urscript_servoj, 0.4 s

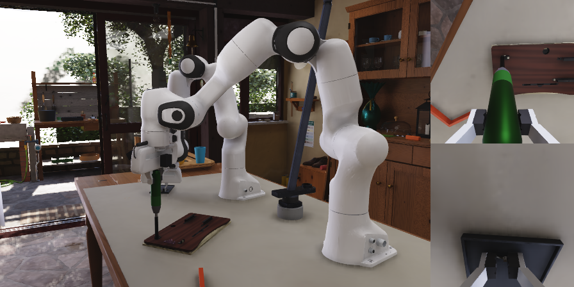R joints -43 19 1 159 -18 2 92, 347 -577 16, 1 0 -100, 90 -43 1, 12. L joints 16 15 19 119 -5 46 -15, 548 27 219, 2 -4 -100, -79 -61 0, 33. Camera 863 1145 487, -42 -90 -14, -90 43 -1
servoj([-0.7432, 0.3392, 0.0196, 2.7785, -0.3085, 0.0262, 1.6034]) # right
rq_move(218) # right
servoj([0.2823, 0.2544, 0.3236, 2.0693, -0.0889, 0.7953, -0.2618]) # left
rq_move(151) # left

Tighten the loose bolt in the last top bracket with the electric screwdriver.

rq_move(227) # right
servoj([0.2831, 0.2538, 0.3231, 2.0706, -0.0914, 0.7928, -0.2600]) # left
rq_move(255) # left
